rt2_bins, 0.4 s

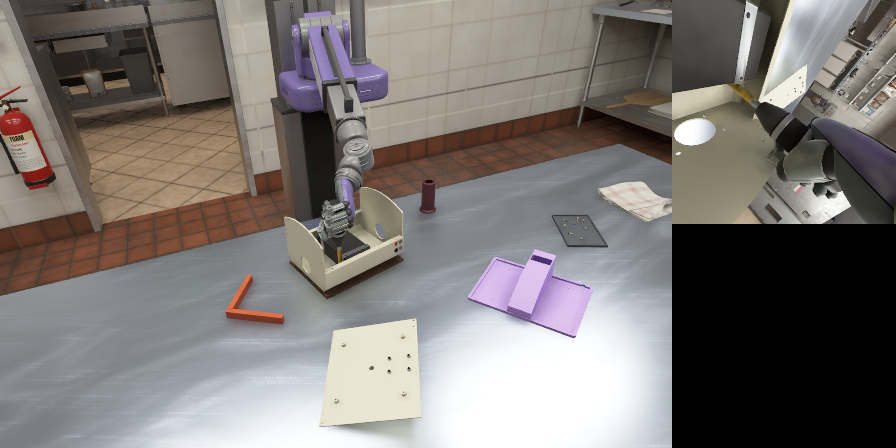R 757 -272 165, 17 -96 -22, 94 23 -27, 0, tips 36 65 102, 19 31 75, 5 29 74, -9 26 68, -21 28 64. Base. Camera 1576 -480 711, -81 26 -53, 34 94 -6

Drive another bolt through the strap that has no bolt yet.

0 128 128 127 128 128 128 255 128 128 128 128 128 128 128 127 127 129 128 128 128 127 127 128 128 128
